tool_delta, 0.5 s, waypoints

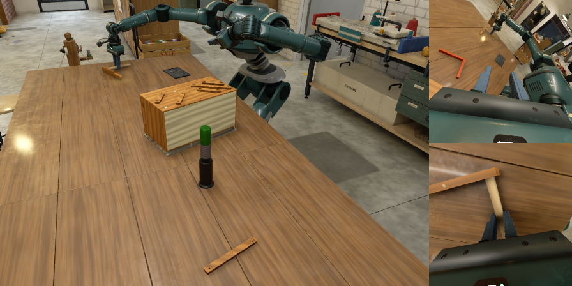R -559 593 1777, -4 100 -3, -70 0 72, 15. L 3 304 1248, -56 34 75, 59 -47 65, 40. Base. Camera 1373, 0 53 85, 100 0 0

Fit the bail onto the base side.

R501472453500500500485 L527503522501499477509 B500500500
